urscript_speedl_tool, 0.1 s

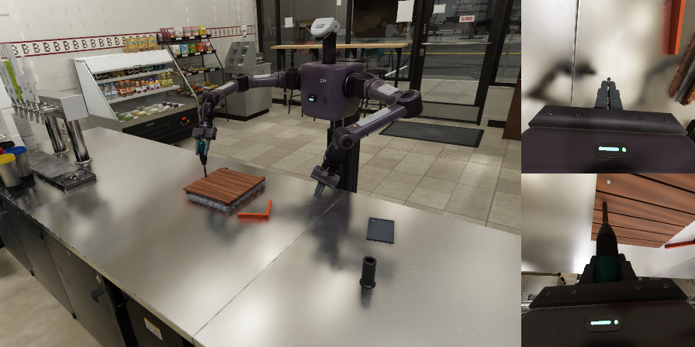R -327 562 1511, -18 82 -54, 95 1 -30, 36. L 205 694 1257, -34 93 10, -81 -35 48, 2. Base. Camera 751, -2 42 91, 100 6 0

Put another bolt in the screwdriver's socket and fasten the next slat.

speedl(in_tool([0.000, 0.000, 0.000, 0.00, 0.00, 0.00]), a=5) # right
rq_move(194) # right
speedl(in_tool([-0.007, 0.222, 0.079, -0.31, 0.12, 0.78]), a=5) # left
rq_move(255) # left
set_base([0.000, 0.000, 0.00])
